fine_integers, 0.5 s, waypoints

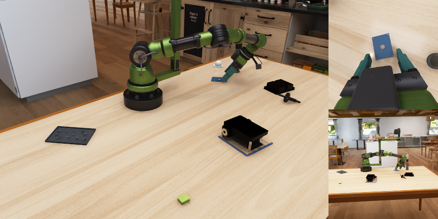R 91 468 37, -48 -31 -82, -53 85 -2, 74. Camera 875 -647 553, -66 58 -48, 66 75 0
9097,46833,3654,6888,-24564,2434,7352

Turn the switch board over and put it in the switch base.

9224,46861,1967,7457,-24279,2305,7352
